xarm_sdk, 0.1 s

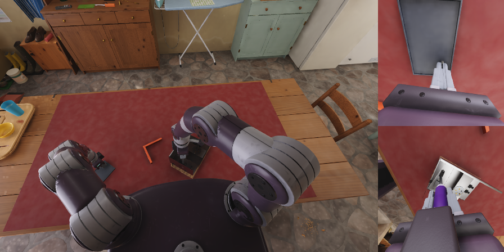R 344 -19 972, 0 1 -100, 100 -1 0, 31. L 411 470 776, 4 -5 -100, 73 68 0, 2. Base. Camera 11 -7 1748, 53 -7 -84, -13 -99 0
right.set_servo_cartesian([344.1, -18.6, 972.5, -179.8, -0.3, 89.7])
right.set_gripper_position(277)
left.set_servo_cartesian([410.8, 470.4, 775.9, -179.8, 3.8, 132.7])
left.set_gripper_position(15)
base.move(0.0, 0.0, 0.0)

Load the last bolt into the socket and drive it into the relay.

right.set_servo_cartesian([342.3, -18.3, 971.8, -179.9, -0.5, 89.7])
right.set_gripper_position(187)
left.set_servo_cartesian([410.6, 470.3, 774.5, -179.8, 3.9, 132.7])
left.set_gripper_position(0)
base.move(0.1, -0.1, 0.0)
